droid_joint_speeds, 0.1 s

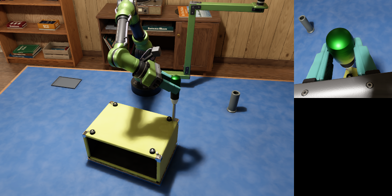R joints 25 23 30 87 16 100 41, 412 160 310, -13 84 -53, 99 17 2, 37. Camera 1140 166 814, -78 -11 -61, -13 99 -1

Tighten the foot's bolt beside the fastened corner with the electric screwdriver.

[-0.02, 0.00, 0.00, -0.13, -0.05, 0.10, 0.06, 1.00]
